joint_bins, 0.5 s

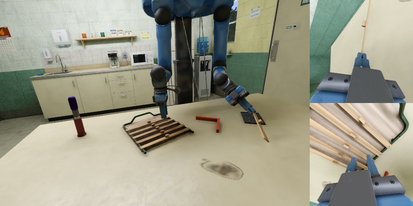R joints 21 5 100 4 -106 94, 442 -334 86, 0 8 -100, -92 39 3, 33. L joints -32 10 81 -47 -54 -2, 615 41 113, 82 19 -54, -36 -56 -74, 3. Torso joints 715. Base. Camera 1150 -503 412, -93 16 -33, 20 98 -8

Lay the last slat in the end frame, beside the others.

111 138 124 133 121 74 77 108 110 140 76 139 110 0 128 128 128 128
